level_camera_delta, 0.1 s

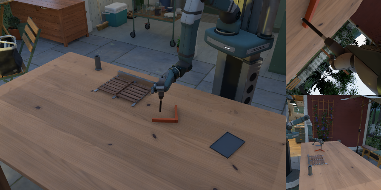R 20 693 1106, -99 11 -10, 11 14 -98, 0, tips 35 64 102, 20 38 67, 5 36 69. Base. Camera 880, -1 55 83, 100 1 0

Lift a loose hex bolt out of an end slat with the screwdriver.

R500500500500500499500t500502499i500507490m500508490 B500500500
